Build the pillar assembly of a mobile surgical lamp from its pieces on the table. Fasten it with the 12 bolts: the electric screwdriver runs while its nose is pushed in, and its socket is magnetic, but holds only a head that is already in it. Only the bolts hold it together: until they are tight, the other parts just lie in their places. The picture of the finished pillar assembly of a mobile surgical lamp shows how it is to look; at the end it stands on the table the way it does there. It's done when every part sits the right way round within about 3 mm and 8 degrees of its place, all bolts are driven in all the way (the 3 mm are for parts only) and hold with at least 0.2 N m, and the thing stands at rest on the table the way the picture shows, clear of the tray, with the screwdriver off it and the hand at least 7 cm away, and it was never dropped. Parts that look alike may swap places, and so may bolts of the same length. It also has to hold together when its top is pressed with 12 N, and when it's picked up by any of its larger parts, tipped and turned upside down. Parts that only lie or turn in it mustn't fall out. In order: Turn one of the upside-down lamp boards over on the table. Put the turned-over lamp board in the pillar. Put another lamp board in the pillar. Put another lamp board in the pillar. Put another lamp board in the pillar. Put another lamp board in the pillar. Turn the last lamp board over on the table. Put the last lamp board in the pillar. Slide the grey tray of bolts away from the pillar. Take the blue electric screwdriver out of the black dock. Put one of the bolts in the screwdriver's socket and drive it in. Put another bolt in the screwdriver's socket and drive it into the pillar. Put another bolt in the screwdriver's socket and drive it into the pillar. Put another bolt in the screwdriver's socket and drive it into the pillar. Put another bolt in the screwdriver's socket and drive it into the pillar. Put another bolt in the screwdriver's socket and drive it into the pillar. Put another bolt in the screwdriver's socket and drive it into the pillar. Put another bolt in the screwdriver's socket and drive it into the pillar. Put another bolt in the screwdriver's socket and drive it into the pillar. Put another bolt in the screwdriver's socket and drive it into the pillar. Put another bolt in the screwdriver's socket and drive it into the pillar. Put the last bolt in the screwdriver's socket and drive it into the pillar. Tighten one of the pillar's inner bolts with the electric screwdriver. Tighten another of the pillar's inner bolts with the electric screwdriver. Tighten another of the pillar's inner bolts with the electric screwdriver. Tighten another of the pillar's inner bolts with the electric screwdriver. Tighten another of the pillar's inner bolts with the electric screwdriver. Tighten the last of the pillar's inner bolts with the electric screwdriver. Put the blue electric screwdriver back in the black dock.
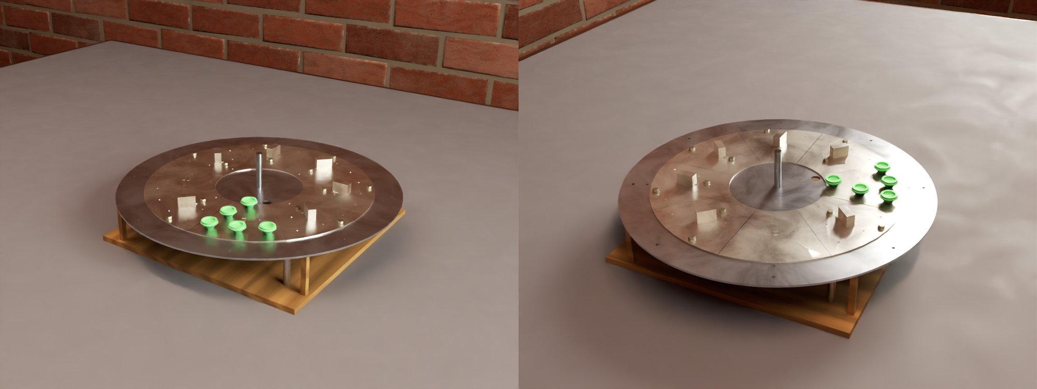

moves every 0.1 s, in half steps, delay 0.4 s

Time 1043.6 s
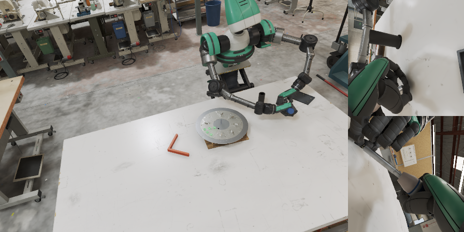C541 R648755515568559456574444539000t535564603i520537569m505536569r491532564l478530562e542737586 L642766548490585448598500481000t518461606i519448608m507455562r490457556l478458551e702704640

R503504510498500501500m501507488
R503504510
R504506507 Lt500495498i501505498
R504506507 Lt500497498i501503498m500500502r500500501l501500501
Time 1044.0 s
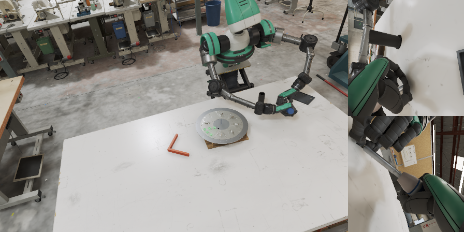C541 R648755515568559456574444539000t535564603i520537569m505536569r491532564l478530562e542738586 L642766548490585448598500481000t518461606i519448608m507455562r490457556l478458551e702704640

R502504506l501510487 Lm500501503r500501502l501501502
R498502504 Li500504498
R498498501 Lt499496498
R499496498 Lt499495498i501505498
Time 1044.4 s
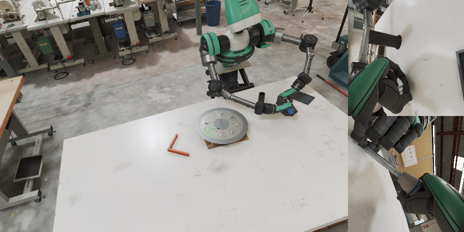C541 R648756516568559456573444539000t535564603i520537569m506536569r491532564l478530562e542738586 L642766549490585449598500481000t518460606i519449607m507455562r490457556l478458551e702704640

R497494497l500509487 Lm500499499r500499499l500500499
R496494495 Lt500496499i501504498
R496494495 Lt500497499m499500500
R498494494 Lm500501502r500501501l500500501
